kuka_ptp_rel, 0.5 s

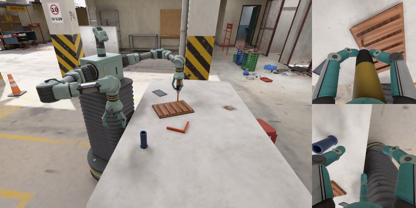R joints 102 66 -98 118 -120 110 20, 410 -340 169, -1 0 -100, -100 7 1, 96, tips 0 -56 147, 48 28 147, -49 28 147. L joints 102 55 -104 93 -114 98 -31, 526 351 154, 6 -4 -100, 80 -60 7, 30, tips 0 22 145, 19 -11 145, -21 -13 146. Torso joints 304. Base. Camera 981 -919 702, -42 78 -47, 88 47 0

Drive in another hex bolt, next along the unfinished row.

R: PTP_REL {A1 0.03, A2 0.14, A3 0.02, A4 0.14, A5 0.00, A6 -0.01, A7 0.00}
R: GRIP(96.0)
L: PTP_REL {A1 2.52, A2 -1.80, A3 -1.74, A4 5.54, A5 -5.46, A6 2.43, A7 6.43}
L: GRIP(15.4)
